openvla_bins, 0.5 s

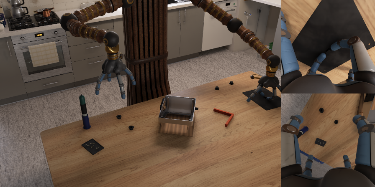R -139 -36 1576, 4 86 51, 43 45 -78, 195, tips 0 -110 179, 109 0 179, 0 109 179, -109 0 179. L 875 30 1962, 4 86 51, -35 -47 81, 31, tips 0 25 163, 146 0 157, 0 -25 163, -146 0 157. Base. Camera 1832, -4 -86 -51

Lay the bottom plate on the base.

128 128 128 128 128 128 255 128 128 128 128 128 128 128 128 128 128 128 128 127 130 129 128 128 128 40 128 128 128 128 128 128 128 128 128 128 128 128 128 128 128
